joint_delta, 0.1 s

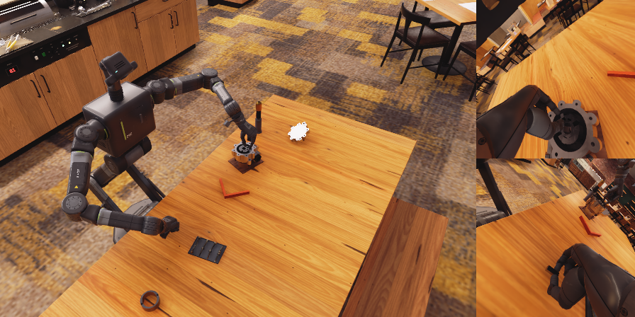R joints 64 51 -78 81 111 -67 -81, 454 -238 23, 0 0 -100, -16 99 0, 1, tips 18 35 106, 19 56 108, 6 45 63, -10 43 56, -22 42 51. L joints 73 72 -76 107 58 -61 50, 502 368 141, -3 -5 -100, -99 -14 3, 4, tips 16 -33 124, 16 -58 126, 7 -44 65, -10 -42 58, -21 -41 53. Torso joints 276. Base. Camera 1280 -868 1383, -42 61 -67, 84 55 -2

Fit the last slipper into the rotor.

R517507510516508481532499t500506497i501494496m500500500r500500500l500500500 L513503510511515485483506t500503500i500494500m500500505r500501506l500501505 B500500500
